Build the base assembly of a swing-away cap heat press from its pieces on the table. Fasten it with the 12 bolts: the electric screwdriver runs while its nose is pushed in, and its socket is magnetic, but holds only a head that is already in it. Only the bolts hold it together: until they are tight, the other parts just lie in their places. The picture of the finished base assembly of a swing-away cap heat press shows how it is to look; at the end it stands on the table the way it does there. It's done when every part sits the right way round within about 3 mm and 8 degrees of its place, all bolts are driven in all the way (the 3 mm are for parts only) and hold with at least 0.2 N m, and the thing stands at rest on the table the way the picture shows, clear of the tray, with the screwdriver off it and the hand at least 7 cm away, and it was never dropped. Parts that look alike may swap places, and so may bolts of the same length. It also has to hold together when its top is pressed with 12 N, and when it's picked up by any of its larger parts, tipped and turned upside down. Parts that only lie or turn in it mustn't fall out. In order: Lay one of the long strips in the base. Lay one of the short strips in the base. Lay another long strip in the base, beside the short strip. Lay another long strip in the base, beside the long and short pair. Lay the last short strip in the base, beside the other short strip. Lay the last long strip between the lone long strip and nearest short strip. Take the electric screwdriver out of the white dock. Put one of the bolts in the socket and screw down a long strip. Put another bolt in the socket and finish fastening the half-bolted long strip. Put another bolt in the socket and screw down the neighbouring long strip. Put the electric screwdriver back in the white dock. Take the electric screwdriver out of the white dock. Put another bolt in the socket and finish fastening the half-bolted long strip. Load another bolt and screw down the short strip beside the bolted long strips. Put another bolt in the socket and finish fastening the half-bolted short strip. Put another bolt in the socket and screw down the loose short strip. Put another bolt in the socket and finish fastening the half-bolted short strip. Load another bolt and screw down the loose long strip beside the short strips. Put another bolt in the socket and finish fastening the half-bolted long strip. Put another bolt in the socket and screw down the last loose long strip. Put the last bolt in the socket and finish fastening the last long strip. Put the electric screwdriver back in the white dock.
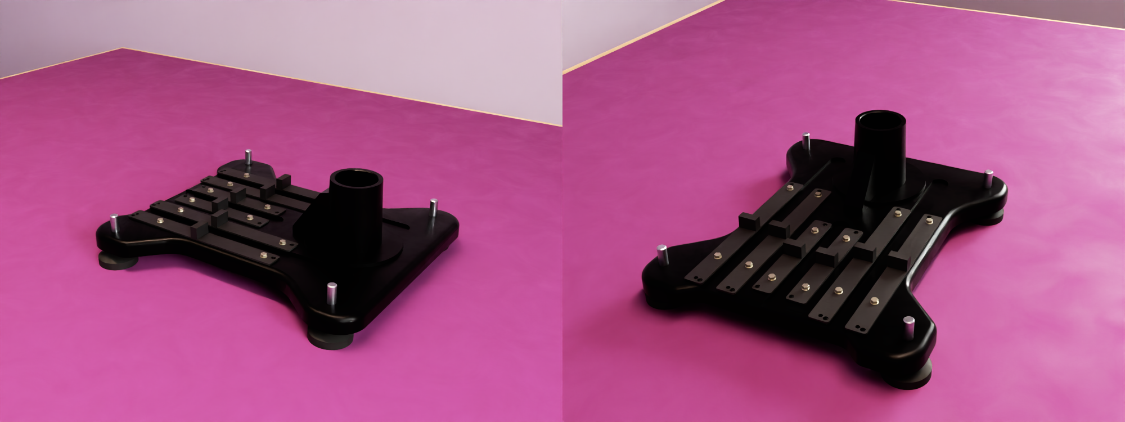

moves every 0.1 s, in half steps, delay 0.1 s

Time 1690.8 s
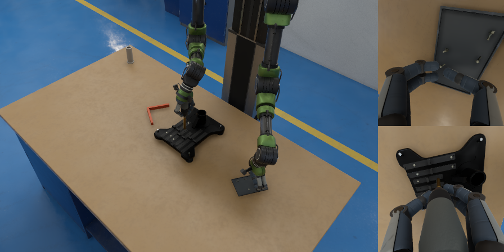C545 R500789557503600507575493566019t500477645i512513646m488513646e515745651 L585828476509597476467526591007t500513630i512488631m488489631e593741555

hold
hold
hold
hold
hold
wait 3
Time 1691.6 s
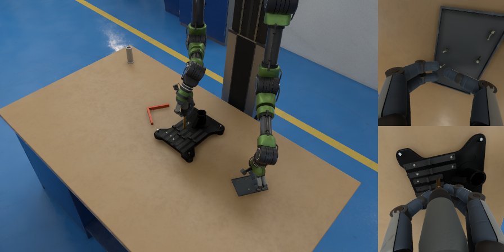C545 R500789557503600507575493566019t500477645i512513646m488513646e515745651 L585828476509597476467526591007t500513630i512488631m488489631e593741555

hold
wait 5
R501498504
R499500506
R497504507
R497506507
